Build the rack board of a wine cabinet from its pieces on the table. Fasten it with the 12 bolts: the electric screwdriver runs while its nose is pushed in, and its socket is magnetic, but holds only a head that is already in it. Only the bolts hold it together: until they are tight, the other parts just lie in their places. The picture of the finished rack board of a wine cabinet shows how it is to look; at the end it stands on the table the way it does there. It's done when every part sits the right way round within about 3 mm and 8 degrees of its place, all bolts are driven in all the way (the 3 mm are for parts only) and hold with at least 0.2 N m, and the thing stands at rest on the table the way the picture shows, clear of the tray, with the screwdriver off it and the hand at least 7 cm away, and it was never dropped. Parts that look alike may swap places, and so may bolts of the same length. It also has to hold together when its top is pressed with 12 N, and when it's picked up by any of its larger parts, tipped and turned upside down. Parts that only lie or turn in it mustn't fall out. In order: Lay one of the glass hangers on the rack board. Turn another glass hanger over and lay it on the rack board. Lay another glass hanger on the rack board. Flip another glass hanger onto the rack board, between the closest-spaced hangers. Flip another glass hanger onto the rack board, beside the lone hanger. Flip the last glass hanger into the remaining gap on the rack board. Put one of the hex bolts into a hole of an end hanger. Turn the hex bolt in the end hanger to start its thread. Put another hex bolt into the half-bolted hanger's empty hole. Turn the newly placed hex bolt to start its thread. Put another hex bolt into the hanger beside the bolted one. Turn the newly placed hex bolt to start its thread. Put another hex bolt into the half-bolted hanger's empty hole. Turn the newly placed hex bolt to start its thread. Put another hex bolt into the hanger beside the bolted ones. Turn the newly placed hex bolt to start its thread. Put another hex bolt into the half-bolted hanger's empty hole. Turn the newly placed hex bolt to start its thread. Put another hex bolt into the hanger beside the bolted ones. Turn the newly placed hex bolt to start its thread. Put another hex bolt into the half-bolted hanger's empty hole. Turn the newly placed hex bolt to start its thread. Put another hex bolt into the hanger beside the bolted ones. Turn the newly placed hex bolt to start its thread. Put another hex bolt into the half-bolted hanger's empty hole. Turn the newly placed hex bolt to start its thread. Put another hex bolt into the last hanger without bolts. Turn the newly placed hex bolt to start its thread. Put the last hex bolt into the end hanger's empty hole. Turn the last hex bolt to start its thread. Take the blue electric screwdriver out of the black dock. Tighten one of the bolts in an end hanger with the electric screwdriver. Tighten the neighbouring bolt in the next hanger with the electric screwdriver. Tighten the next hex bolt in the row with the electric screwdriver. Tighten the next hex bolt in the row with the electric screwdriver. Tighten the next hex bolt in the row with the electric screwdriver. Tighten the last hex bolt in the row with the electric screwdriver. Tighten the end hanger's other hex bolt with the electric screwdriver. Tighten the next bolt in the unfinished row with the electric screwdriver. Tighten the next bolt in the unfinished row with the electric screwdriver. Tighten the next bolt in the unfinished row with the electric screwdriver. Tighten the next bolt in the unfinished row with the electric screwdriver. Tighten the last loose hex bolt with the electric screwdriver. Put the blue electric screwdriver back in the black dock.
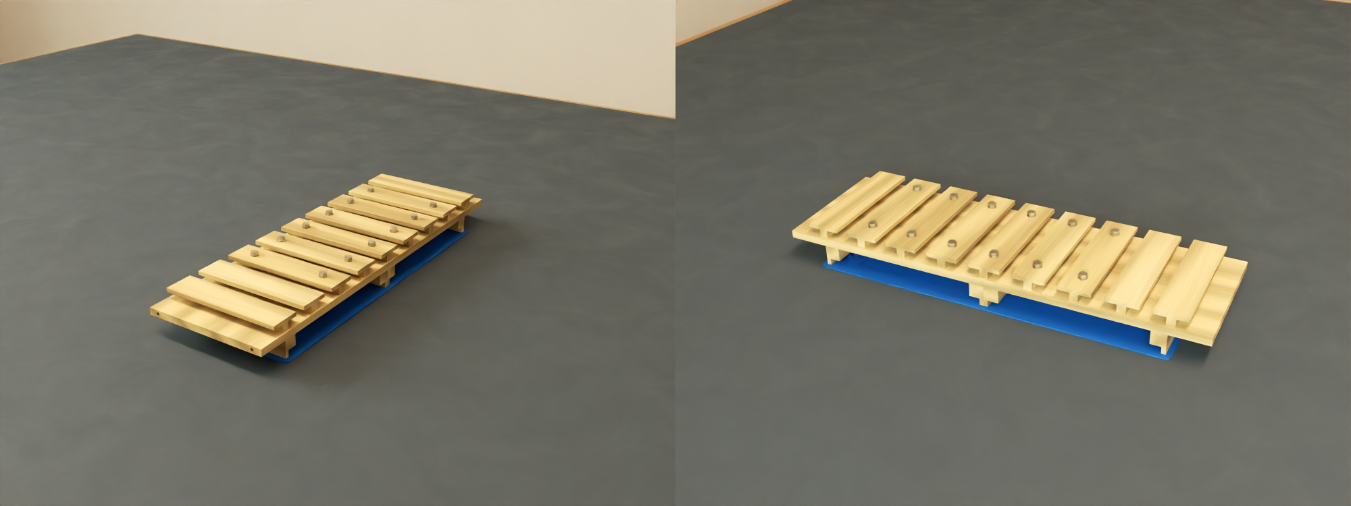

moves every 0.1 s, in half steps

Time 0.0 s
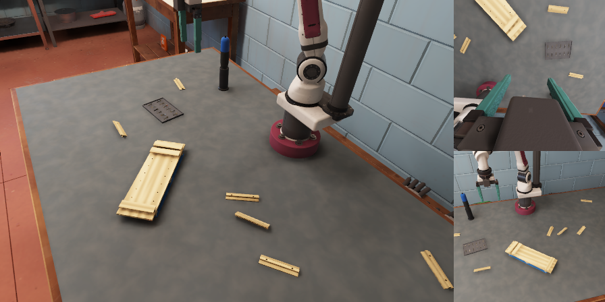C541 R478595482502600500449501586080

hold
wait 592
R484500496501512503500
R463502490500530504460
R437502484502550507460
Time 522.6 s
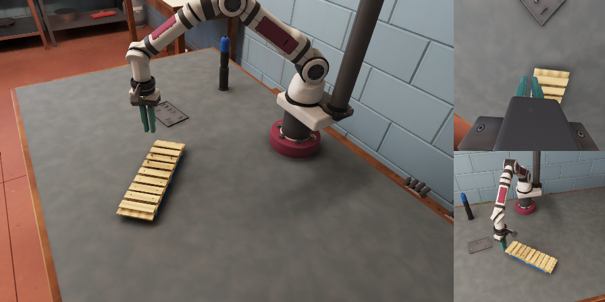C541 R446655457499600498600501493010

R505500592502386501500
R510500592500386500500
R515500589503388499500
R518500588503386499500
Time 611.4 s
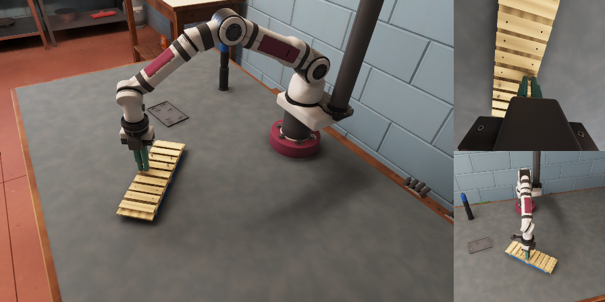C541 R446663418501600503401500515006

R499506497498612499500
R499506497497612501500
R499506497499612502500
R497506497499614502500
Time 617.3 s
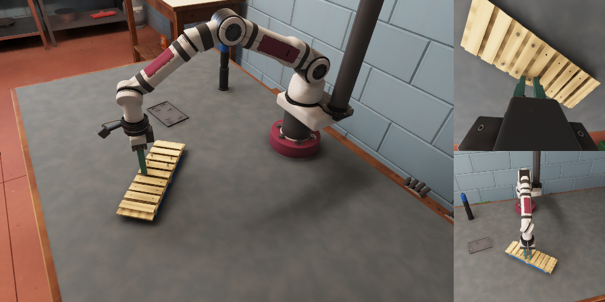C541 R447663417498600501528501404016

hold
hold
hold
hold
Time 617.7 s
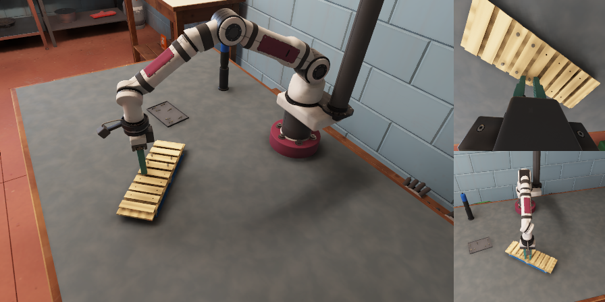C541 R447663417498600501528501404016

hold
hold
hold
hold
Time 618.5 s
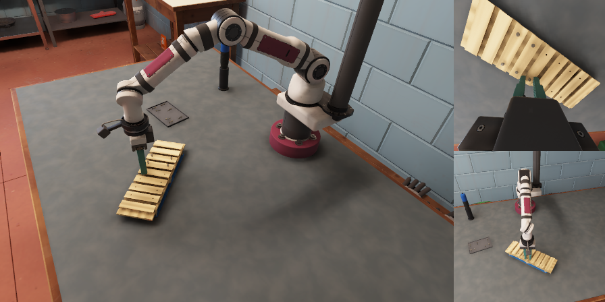C541 R447663417498600501528501404016

hold
hold
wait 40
R500494500
R500486500
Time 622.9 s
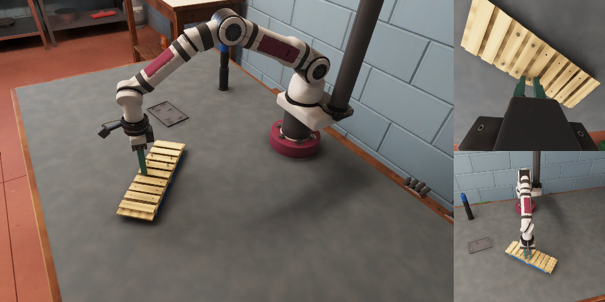C541 R447663417498600501528501404016

R498476506500494500500
R495472519500482500500
R489474539500460500500
R485482561500438500500
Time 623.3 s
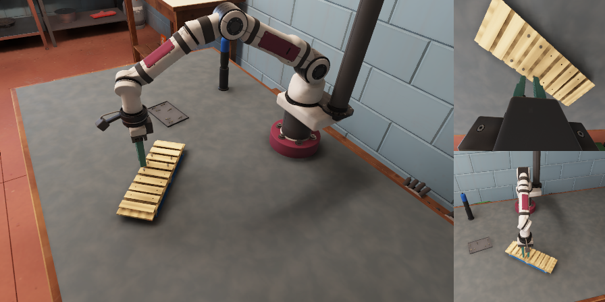C541 R446657421497600500541501409016

R482488579500416500494
R481490593500398500500
R485492601501388498500
R490498605503384499500
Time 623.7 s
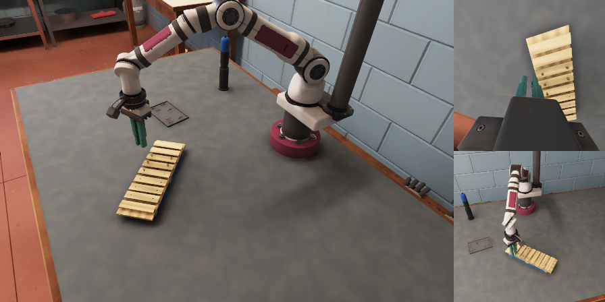C541 R442655440498600498589501455010

R495500607502382501500
R500500607502382501500
R504498607502384501500
R508498606503384499500
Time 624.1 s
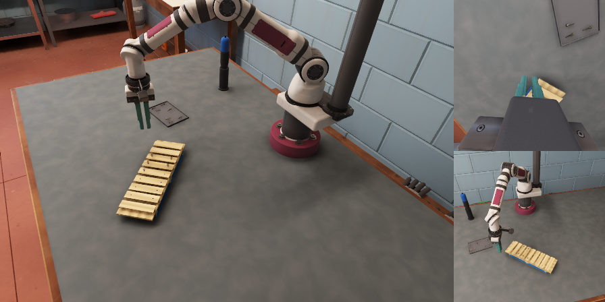C541 R442655462499600497594502535010

R512500603503382499500
R516502603503382499500
R521504602502384501500
R524506604502384501500
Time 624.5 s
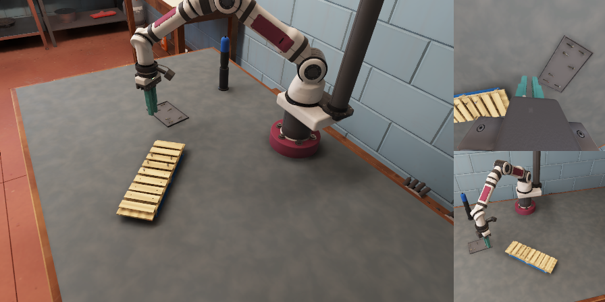C541 R444655483501600498538502593010

R530508601503382499500
R534514595503382499500
R536520585503392499500
R534526573502406501500
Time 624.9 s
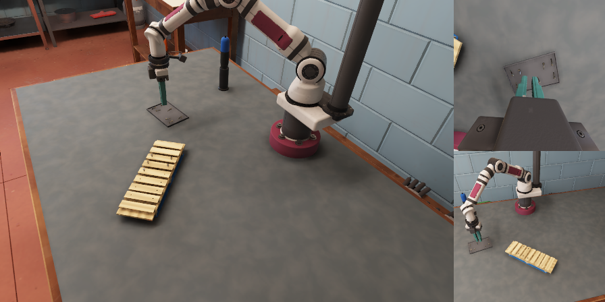C541 R451658502502600499459501591010

R527530558502426501500
R515534538503450499500
R507534520503472499500
R503530508
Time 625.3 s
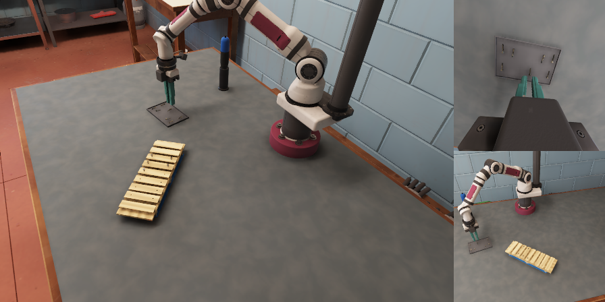C541 R454665511502600501427501569010

R501520503500496500500
hold
hold
hold
hold
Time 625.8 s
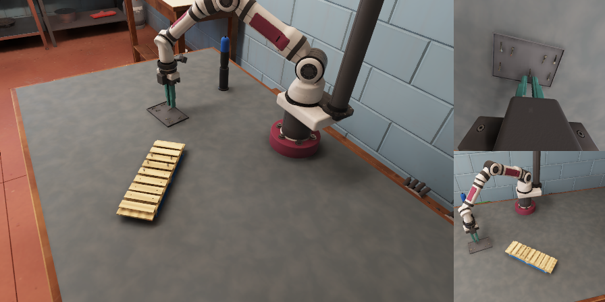C541 R454667511502600501426501567010

hold
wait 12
R500504500
R498508499
R498512499
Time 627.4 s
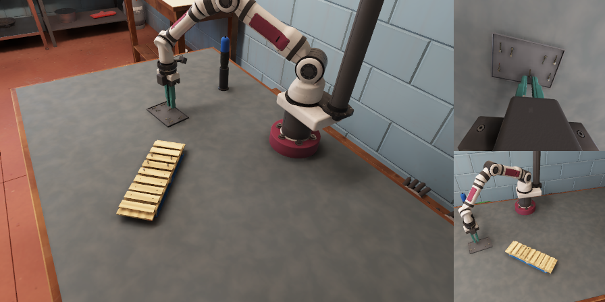C541 R454668511502600501426501567010

R498514499
R497514501
R499510502
R500508500
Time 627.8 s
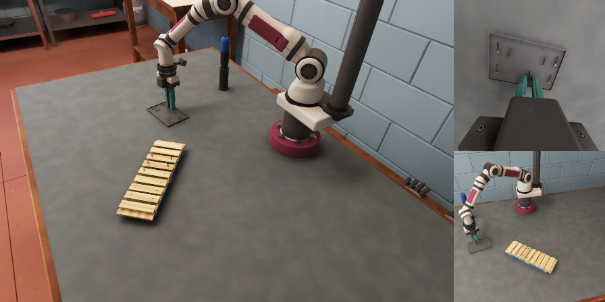C541 R454671511502600501426501567010

R500506500
R500504500
R500504500
R500504500502500501490
hold
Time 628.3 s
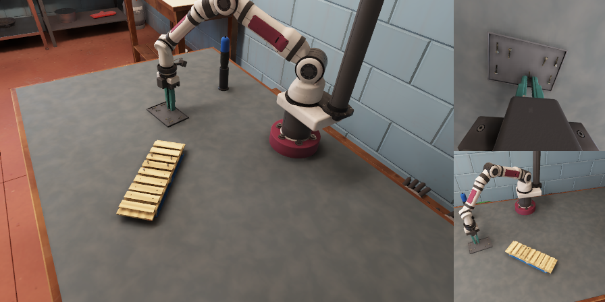C541 R454671511502600501426501567007

R500504500500500500500
hold
hold
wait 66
R503500499
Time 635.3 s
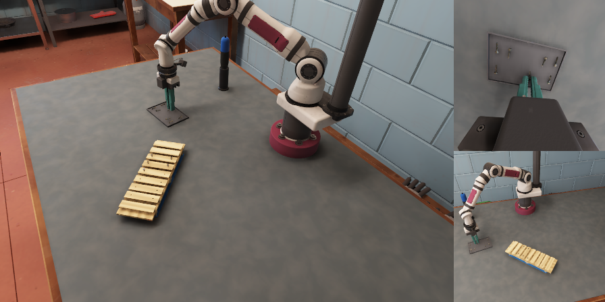C541 R454671511502600501426501567006

R503492499
R501478498
R498460499
R500448489504496500500
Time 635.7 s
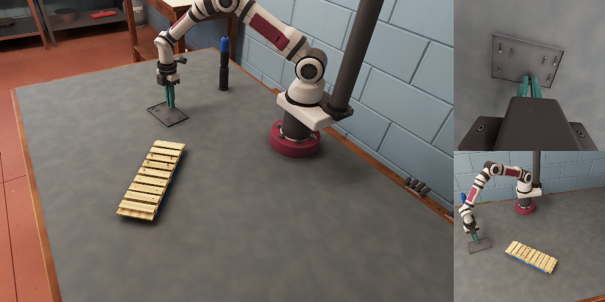C541 R454667511502600501426500567006

R504438472513490499500
R507442449525484497500
R506450429534478496500
R507462415540472496500
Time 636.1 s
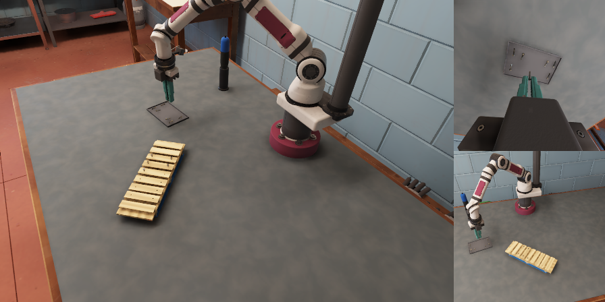C541 R455655502501598517419491559006

R508472407545470496500
R508482400546470496500
R507490398546468496500
R507498398544468498500
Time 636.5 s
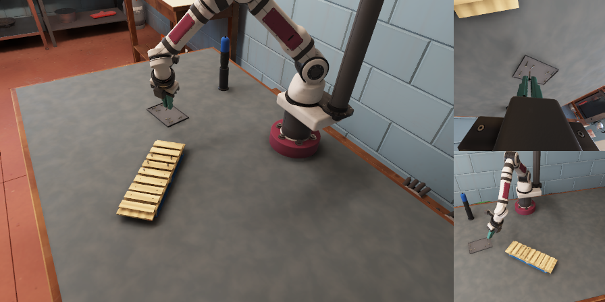C541 R457651482496588548409477534006

R507502398544468498500
R507504398546468496500
R507502398546468496500
R508500396546468496500
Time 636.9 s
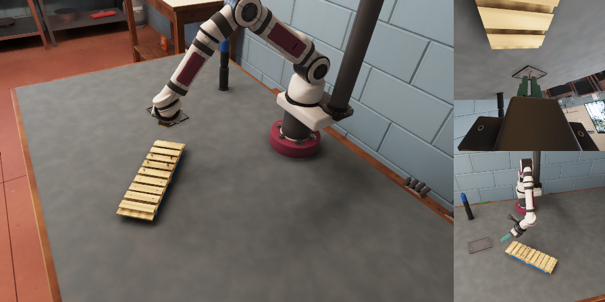C541 R458651461484568572404472504006

R509498394546468496500
R507500393548468497500
R504502394548468497500
R503506396548468497500
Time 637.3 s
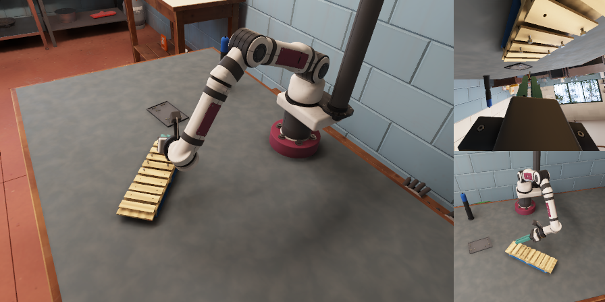C541 R459650438467541585406478474006

R504510401546468498500
R503514413542470497500
R503516431533476498500
R503518452522484498500
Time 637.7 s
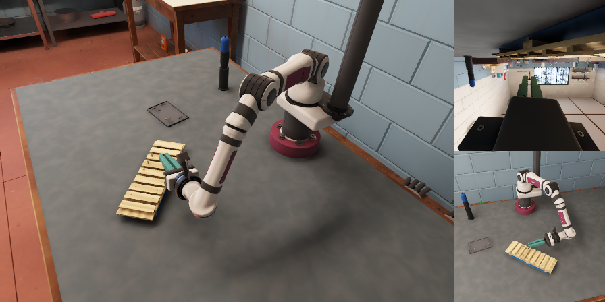C541 R461652420450516585413490451006

R500522472514490497500
R499522487507494498500
R498518495
R498512499
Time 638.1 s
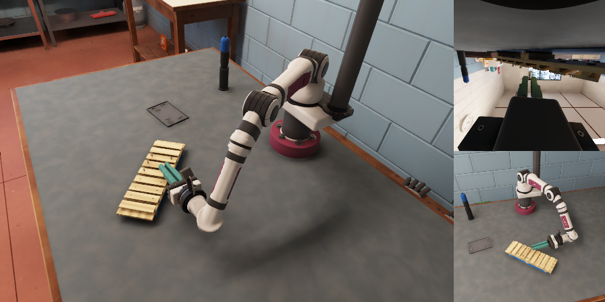C541 R461656416446511583416494446006

R497508501501500498500
R497506501
hold
hold
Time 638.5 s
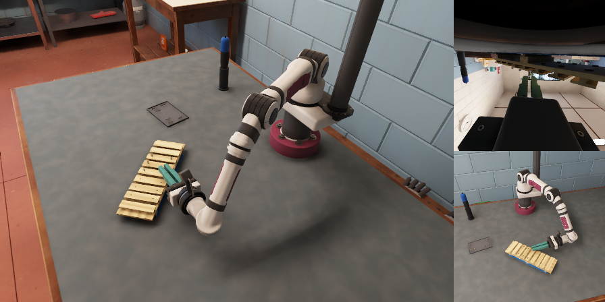C541 R460658416446511583416495446006

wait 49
R503502499
R503504499
R503504499
R501504498
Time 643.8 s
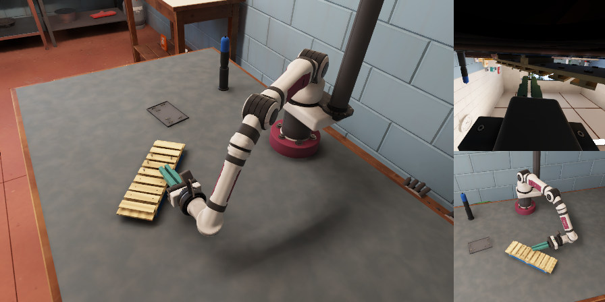C541 R461658416446511583416495446006

R501504498
hold
R500502500
R500502500
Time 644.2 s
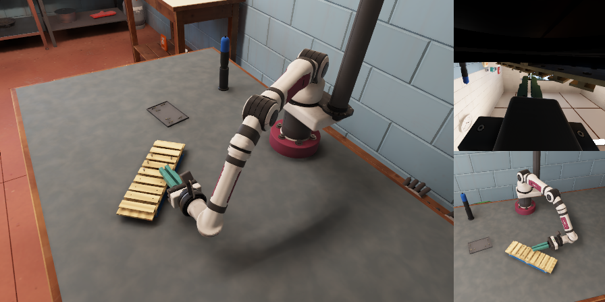C541 R461659416446511583416495446006

R500504500
hold
R500504500
R500504500
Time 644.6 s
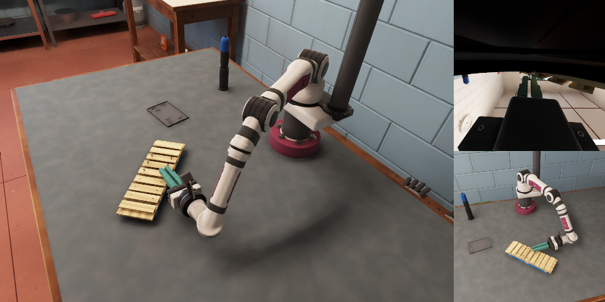C541 R461660416446511583416495446006

R500504500
R500504500
R500504500
R500504500
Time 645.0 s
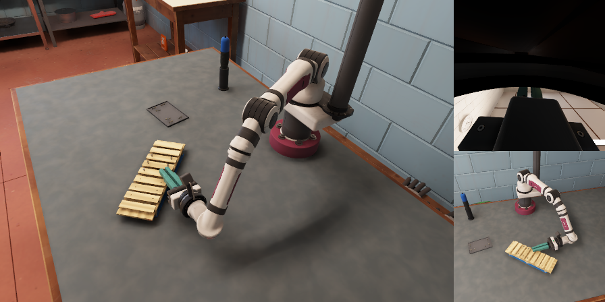C541 R461660416446511583416495446006

R500504500
R500504500
R500504500
hold
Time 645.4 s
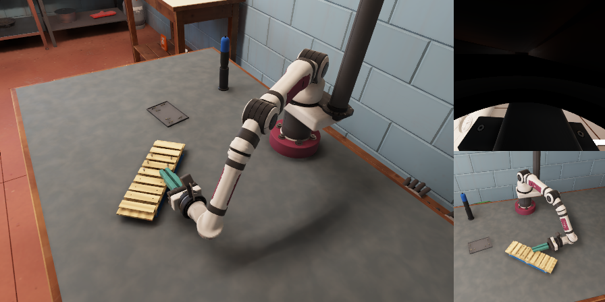C541 R461661416446511583416495446006

R500502500
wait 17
R500500500
R500500500500500500514
R500500500500500500506
hold
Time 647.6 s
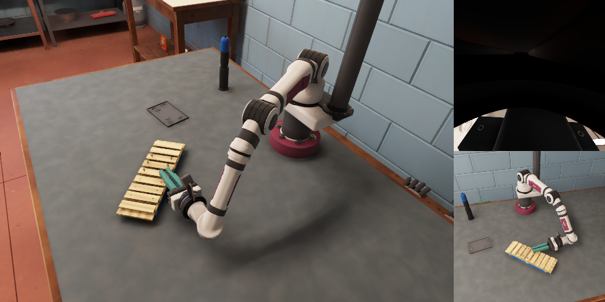C541 R461661416446511583416495446012

hold
R500498500496500499500
R500492500488500491500
R500488500476500484500
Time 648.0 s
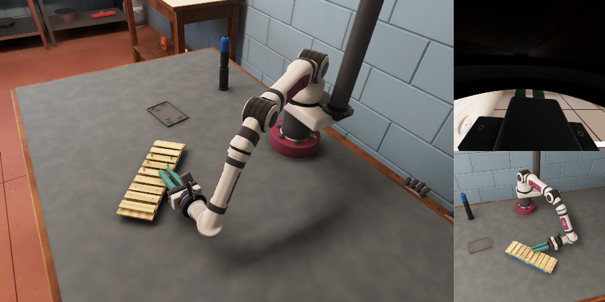C541 R461661416446515583416495446012

R500492500466500476500
R500496500460500472500
R500500500455498468500
R501502498451498466506
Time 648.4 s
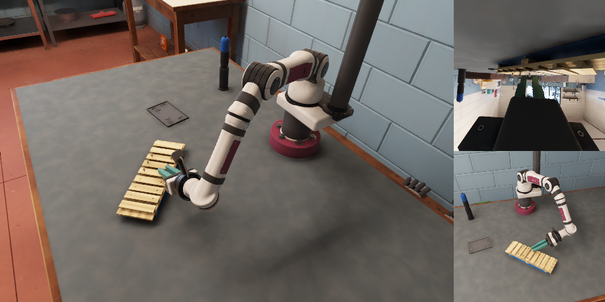C541 R461660416451546574416496446012

R503504497449500465500
R501504496449500465500
R501506498448500463500
R501506498450498464500
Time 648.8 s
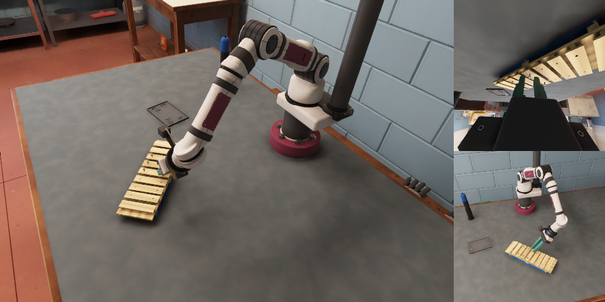C541 R461661415466579551415498447018

R500504500449498465500
R500504500451500466500
R501502498453500467500
R501502498458498471500
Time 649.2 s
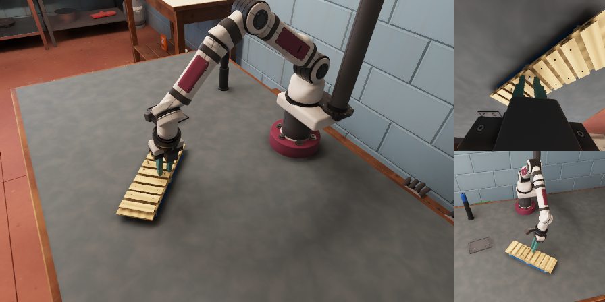C541 R462662415487597521416500446018

R501502498466498476500
R500502500474500484500
hold
hold
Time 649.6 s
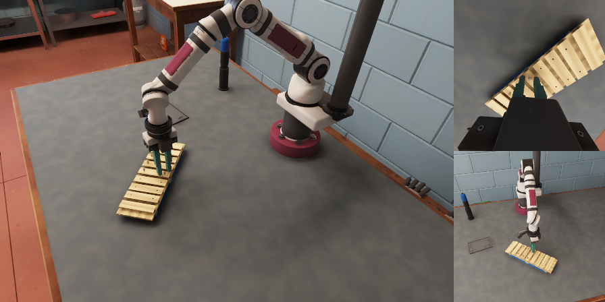C541 R462662415499600502416500446018

hold
hold
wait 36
R501502498
R501504496500500500482
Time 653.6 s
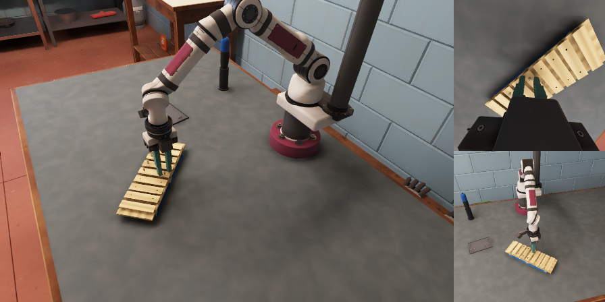C541 R462662414499600502416501446018

hold
hold
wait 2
R497502501
R498502499500508500500
